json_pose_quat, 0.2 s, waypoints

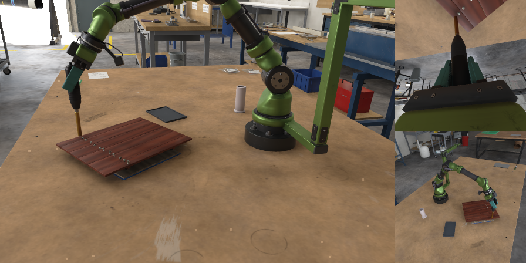R 613 -63 203, 54 -1 -84, 0 100 -1, 38. Camera 472 911 459, -22 -89 -40, -97 23 2
{"arm": {"position": [0.613, -0.063, 0.203], "rotation": [0.282, -0.002, 0.960, -0.007], "gripper": 0.038}}

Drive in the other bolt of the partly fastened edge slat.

{"arm": {"position": [0.612, -0.063, 0.196], "rotation": [0.281, -0.003, 0.960, -0.007], "gripper": 0.000}}
